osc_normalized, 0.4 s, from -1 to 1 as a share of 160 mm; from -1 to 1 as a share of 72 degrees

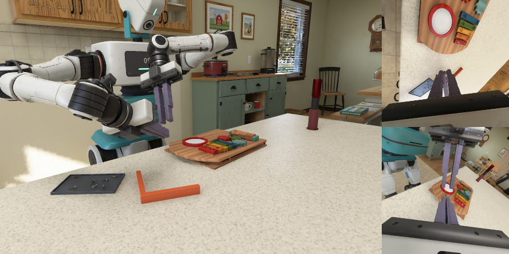R 474 -168 99, -27 84 -47, 83 45 33, 2. L 444 -137 132, 49 -27 -83, 82 46 34, 14. Base. Camera 1026 -543 283, -73 63 -25, 66 75 -2

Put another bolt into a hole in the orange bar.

[-0.037, 0.112, -0.051, 0.002, -0.008, 0.003, 0.96, 0.000, 0.000, 0.000, 0.000, 0.000, 0.000, 0.78, 0.000, 0.000, 0.000]
